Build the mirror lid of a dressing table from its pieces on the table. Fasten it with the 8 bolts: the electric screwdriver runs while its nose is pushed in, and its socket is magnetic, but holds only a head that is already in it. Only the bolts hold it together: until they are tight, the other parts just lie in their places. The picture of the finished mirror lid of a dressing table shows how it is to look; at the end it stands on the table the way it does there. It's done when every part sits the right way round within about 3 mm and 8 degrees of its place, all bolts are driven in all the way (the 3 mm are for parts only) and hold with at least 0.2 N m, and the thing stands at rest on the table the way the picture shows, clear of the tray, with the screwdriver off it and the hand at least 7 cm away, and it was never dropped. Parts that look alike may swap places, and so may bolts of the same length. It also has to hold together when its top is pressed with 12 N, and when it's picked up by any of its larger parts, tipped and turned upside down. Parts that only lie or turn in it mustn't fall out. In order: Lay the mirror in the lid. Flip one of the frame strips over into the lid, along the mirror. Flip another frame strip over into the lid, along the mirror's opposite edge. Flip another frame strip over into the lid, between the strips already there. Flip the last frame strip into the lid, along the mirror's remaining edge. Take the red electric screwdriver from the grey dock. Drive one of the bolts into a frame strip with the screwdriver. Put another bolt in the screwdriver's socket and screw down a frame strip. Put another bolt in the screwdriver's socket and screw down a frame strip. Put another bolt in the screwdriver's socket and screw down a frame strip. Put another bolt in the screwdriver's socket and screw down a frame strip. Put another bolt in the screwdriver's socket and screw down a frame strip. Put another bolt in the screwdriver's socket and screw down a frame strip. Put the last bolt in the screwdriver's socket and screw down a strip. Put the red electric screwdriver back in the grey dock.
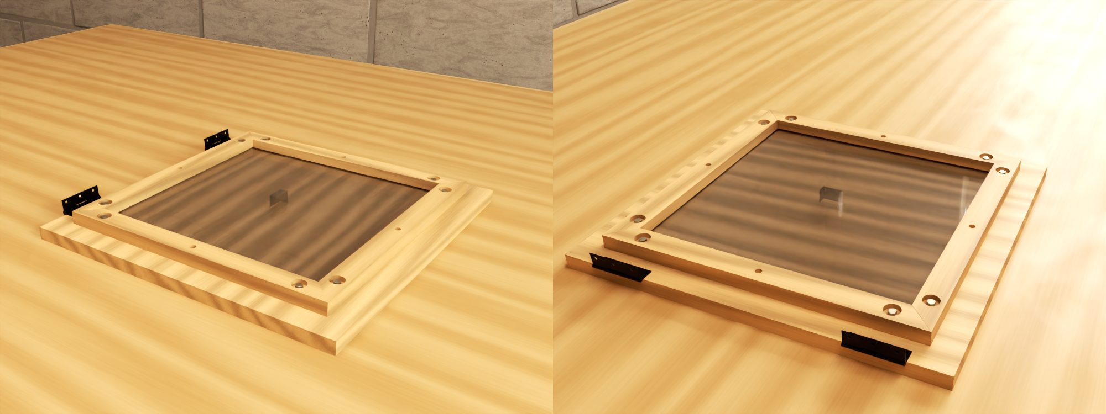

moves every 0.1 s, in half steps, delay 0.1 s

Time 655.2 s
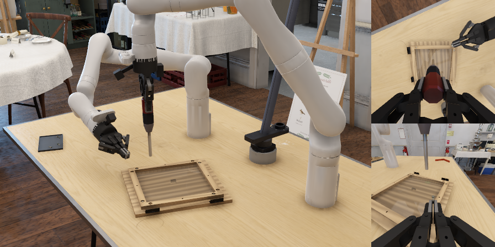C522 R449684633560529426423499437002e411624760 L469635614500600500476500597032e545549598

R562504445488500489500
R550508452492502493500
R536506460
R527504472
R515504485
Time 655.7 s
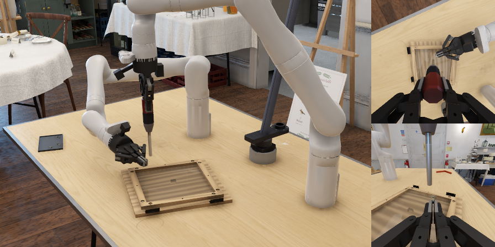C522 R464685619562515423423499437002e408643752 L469635614500600500476500597032e545549598

R506504494
hold
R500500500
hold
hold
hold
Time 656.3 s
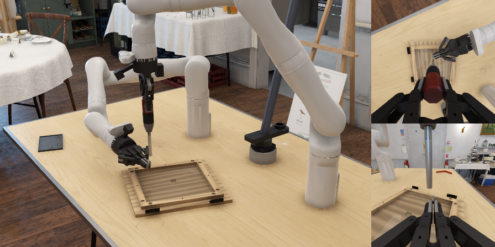C522 R466685617562516423422499437002e408644750 L469635614500600500476500597032e545549598

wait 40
R500500500501500498500
R502498501504500493500
R504496500509500489500
R508492502514500483500
R511488504519500478500
R510488503518500480500
